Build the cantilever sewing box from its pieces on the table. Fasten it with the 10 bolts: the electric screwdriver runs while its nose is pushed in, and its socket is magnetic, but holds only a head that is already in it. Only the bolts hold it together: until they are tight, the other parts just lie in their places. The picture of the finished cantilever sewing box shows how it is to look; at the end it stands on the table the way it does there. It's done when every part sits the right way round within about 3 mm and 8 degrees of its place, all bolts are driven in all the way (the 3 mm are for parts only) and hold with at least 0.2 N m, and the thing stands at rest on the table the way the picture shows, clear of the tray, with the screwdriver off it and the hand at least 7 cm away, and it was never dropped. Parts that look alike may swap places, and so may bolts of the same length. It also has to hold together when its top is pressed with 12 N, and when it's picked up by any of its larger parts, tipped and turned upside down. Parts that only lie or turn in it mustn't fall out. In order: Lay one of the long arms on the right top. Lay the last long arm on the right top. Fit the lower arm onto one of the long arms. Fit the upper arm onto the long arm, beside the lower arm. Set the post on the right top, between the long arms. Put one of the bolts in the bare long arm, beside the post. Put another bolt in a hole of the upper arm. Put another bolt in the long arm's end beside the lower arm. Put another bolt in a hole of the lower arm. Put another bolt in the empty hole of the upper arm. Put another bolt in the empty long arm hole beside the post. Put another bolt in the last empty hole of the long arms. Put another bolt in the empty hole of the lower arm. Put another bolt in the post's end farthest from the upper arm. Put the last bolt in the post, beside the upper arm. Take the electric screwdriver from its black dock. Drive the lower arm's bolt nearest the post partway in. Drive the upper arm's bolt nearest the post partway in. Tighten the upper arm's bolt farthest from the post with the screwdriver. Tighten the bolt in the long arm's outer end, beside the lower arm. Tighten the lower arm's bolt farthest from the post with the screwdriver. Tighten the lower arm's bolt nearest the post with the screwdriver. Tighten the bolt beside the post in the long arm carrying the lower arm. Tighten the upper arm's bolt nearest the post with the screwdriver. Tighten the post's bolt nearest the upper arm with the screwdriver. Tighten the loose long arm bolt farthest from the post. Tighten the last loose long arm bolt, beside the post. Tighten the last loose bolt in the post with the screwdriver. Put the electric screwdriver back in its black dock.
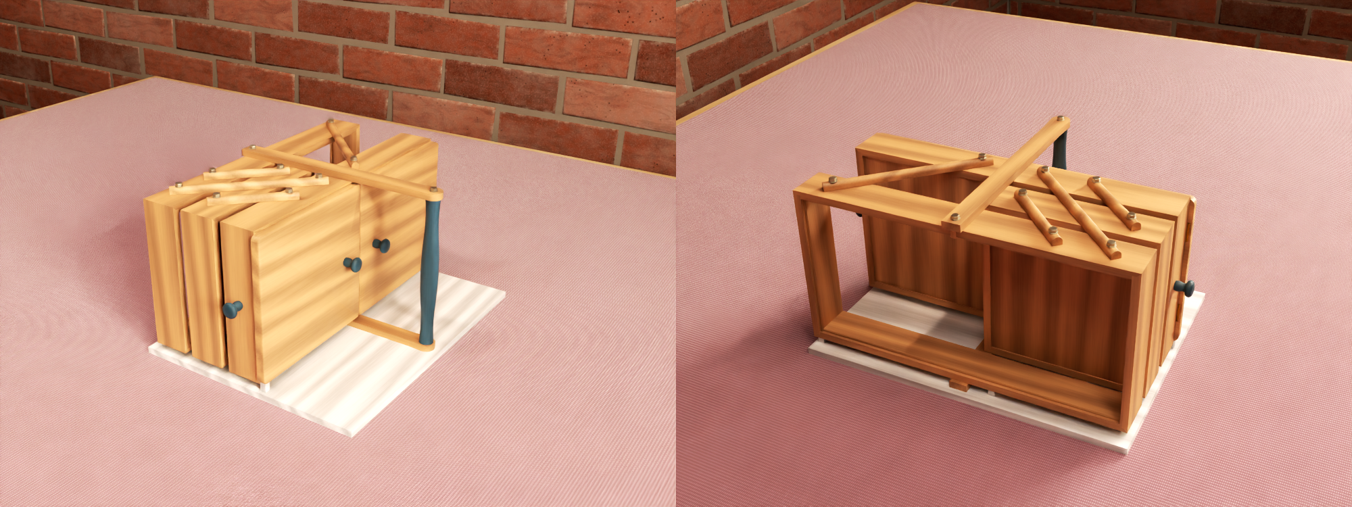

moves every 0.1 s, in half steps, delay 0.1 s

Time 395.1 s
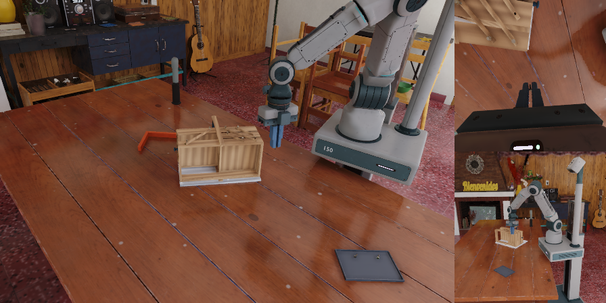C531 R542624470504599490595499531006e609512473

R474480550484536497500
R476482550484536497500e478494527
R474486550484536497500
R475490552485536499500
R475494552483536500500
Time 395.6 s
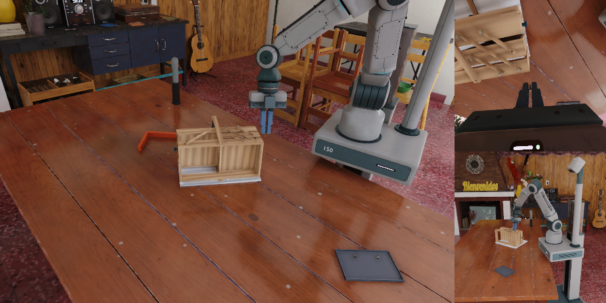C531 R535620482501597475600499500006e603511480

R478496555484536502500
R476500556484536502500
R477502553484536504500e473502519
R480510544484534504500
R486518531487530505500
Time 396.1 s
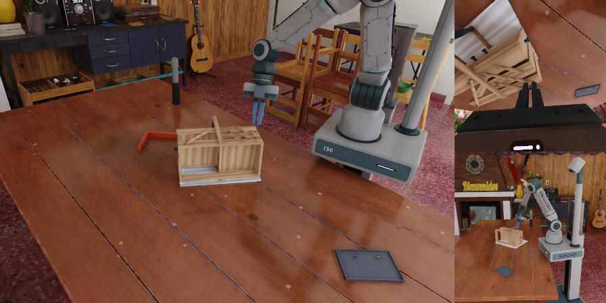C531 R529620496489592463595498469006e596511486

R491526516493520503500
R496526506496512501500
R499518498
hold
hold
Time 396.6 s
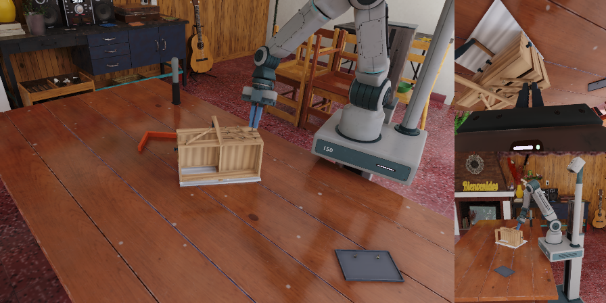C531 R528625498484590460591498459006e592512487

hold
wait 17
R498502501
R497508499
R497512499
R499510498
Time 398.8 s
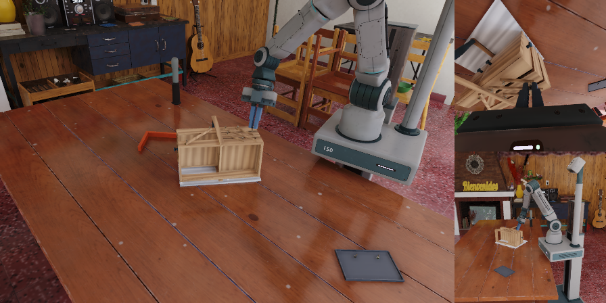C531 R527627497484591461591498459006e590513486

R500506500
R500506500
hold
R500502500
hold
